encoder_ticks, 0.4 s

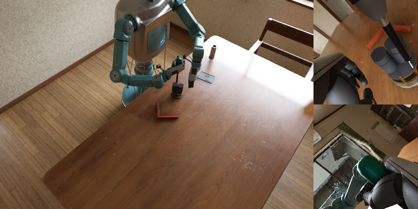R joints 26 36 -17 104 131 -59 16, 430 -109 1022, -50 86 15, 87 49 5, 0, tips 12 51 119, 20 36 118, 6 40 75. L joints 68 -2 -62 70 50 -65 -1, 544 -116 845, 0 0 -100, -50 87 0, 1, tips 18 -35 106, 18 -59 108, 7 -43 74. Torso joints 251. Base. Camera 1080 -1088 2031, -40 47 -79, 75 66 1
2339,2463,1854,3230,3542,1377,2232,0,12,51,119,20,36,118,6,40,75,2821,2030,1346,2848,2618,1305,2034,1,18,-35,106,18,-59,108,7,-43,74,251,0,0,2048

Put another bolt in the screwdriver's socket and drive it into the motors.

2335,2460,1853,3224,3539,1373,2222,0,30,73,106,22,25,111,7,40,71,2821,2030,1346,2849,2617,1304,2034,1,17,-35,106,18,-60,107,7,-43,73,251,0,0,2048
